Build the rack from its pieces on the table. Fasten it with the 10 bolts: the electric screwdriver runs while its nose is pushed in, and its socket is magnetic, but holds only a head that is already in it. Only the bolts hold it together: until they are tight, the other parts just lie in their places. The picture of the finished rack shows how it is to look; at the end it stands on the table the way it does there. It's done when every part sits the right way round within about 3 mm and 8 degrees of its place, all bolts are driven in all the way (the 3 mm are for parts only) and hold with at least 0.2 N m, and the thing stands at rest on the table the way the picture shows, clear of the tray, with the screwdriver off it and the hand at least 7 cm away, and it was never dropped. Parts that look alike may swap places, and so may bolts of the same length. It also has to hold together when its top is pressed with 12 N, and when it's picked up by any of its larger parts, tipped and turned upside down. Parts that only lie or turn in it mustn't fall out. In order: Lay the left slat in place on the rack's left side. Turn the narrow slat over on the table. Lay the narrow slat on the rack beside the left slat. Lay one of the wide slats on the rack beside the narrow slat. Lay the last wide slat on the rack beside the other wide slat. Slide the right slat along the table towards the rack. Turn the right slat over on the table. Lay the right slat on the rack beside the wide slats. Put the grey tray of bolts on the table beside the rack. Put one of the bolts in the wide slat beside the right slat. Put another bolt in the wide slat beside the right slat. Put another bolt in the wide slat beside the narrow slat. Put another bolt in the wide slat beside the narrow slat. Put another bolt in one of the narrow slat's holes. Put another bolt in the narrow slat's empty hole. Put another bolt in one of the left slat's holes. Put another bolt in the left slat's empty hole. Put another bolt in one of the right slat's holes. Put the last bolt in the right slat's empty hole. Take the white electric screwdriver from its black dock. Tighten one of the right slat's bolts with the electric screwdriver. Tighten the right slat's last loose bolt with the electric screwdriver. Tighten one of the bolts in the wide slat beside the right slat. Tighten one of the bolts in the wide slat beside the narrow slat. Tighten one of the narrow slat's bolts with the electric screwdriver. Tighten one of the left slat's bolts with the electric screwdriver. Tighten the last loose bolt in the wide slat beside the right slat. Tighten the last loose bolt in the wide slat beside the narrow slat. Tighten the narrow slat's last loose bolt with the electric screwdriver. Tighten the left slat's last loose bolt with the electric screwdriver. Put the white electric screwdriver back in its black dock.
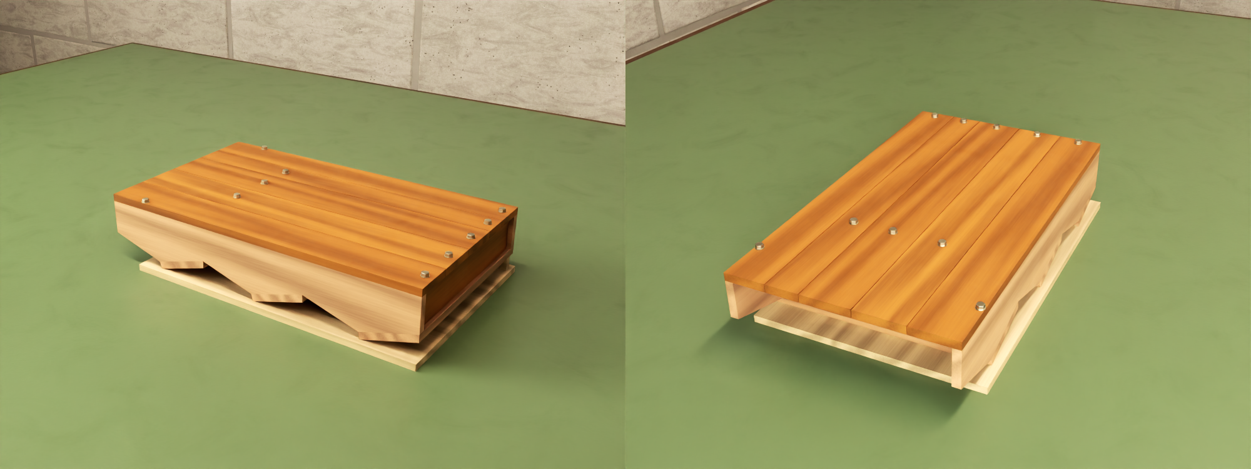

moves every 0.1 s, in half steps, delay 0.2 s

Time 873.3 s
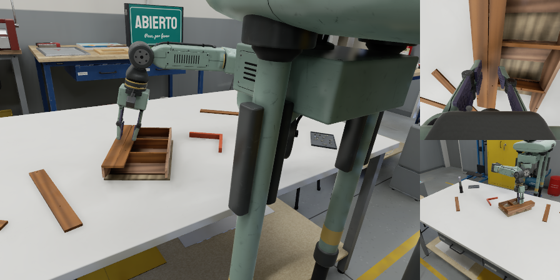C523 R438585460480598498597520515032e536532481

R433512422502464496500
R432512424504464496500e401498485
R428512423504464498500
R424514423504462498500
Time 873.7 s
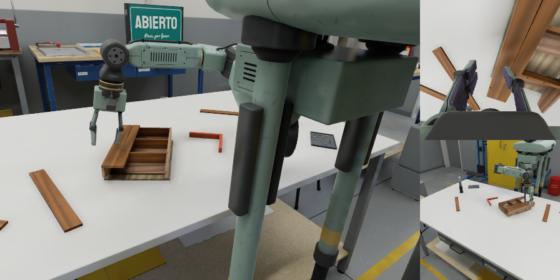C523 R424587445484599496591516539054e515531479

R426514425504464496500e398506467
R426514423504462496500
R430512426504464498500
R432512426504464498500e410506448
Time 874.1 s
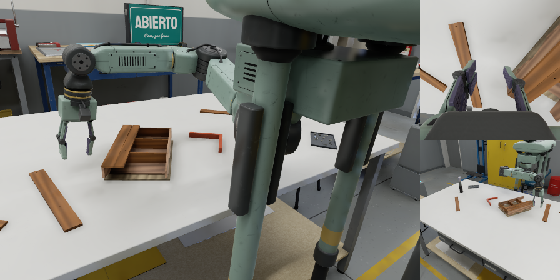C523 R408589429489599495577512562054e493532472

R431512422504462496500
R431512422504462496500
R432512424504464498500e418510431
R432514426504464498500
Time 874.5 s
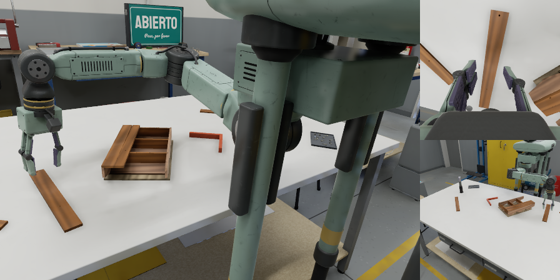C523 R394592413493600495558508581054e473535460

R428512423504462498500
R428512423504464498500e428512405
R428514425504466498500
R434518430504466498500
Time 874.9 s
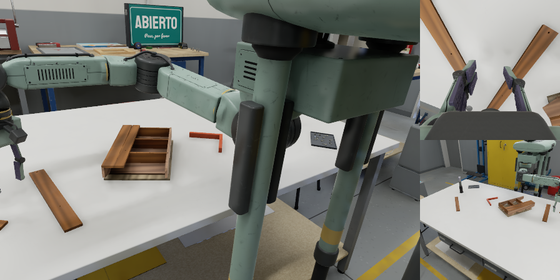C523 R379595397497600497534504594054e457537442

R441526437504466498500
R452532448504472498500
R469534469502484500500
R483528488502494502500e492508477
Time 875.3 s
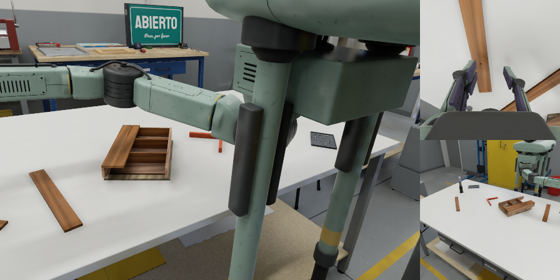C523 R365600381501600499508500600054e446542420

R494514501
R498504500500500502500
hold
hold
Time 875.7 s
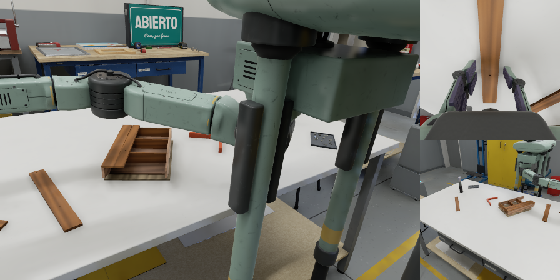C523 R363604379500600500505500600054e445543417

hold
hold
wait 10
R500506500
R500512500
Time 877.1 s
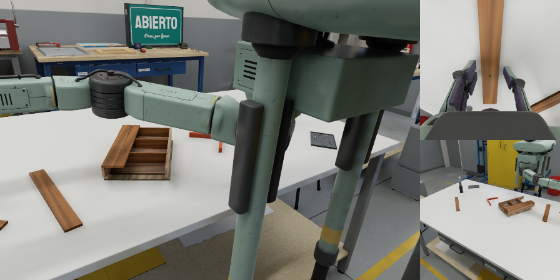C523 R363604379500600500505500600054e445543417

R500516500
R500514500
R500510500
hold
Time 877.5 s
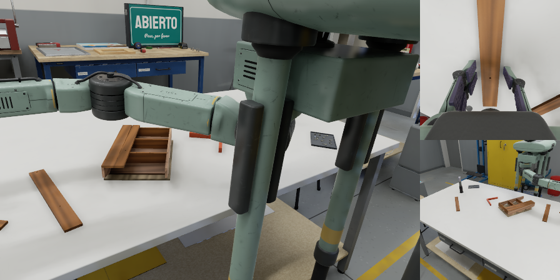C523 R363606379500600500505500600054e445545417

hold
R500498500500500500471
hold
R500500500
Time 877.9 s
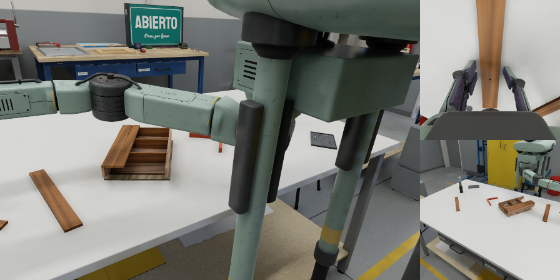C523 R363607379500600500505500600048e445545417

hold
hold
hold
hold
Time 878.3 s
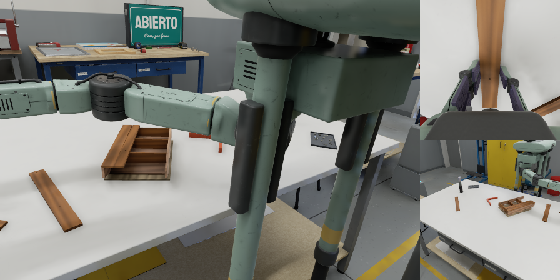C523 R363607379500600500505500600039e445545417

hold
hold
hold
hold
